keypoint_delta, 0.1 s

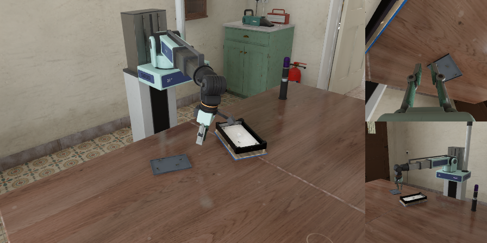R 44 570 991, -20 98 8, -37 0 -93, 22. Base. Camera 658, -2 44 90, 100 5 0

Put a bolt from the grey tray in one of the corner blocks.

R506522501415472492441472486
